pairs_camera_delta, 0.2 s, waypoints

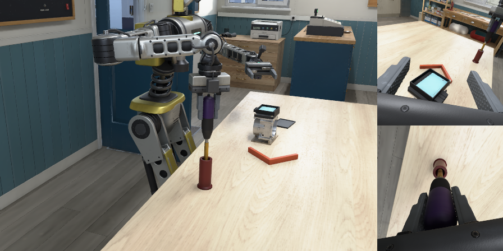R 56 -32 1148, -2 94 33, 97 -6 23, 35. L 317 -210 1657, 8 46 -88, -100 0 -9, 90. Base. Camera 1338, 3 -94 -33

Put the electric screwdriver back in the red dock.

R: position x=-1 y=+38 z=+13 rotation rx=+0.0 ry=+0.1 rz=+0.0 grip=-10 | L: position x=+0 y=+0 z=+0 rotation rx=+0.1 ry=+0.0 rz=+0.0 | base forward=+0 left=+0 turn_left=+0.0
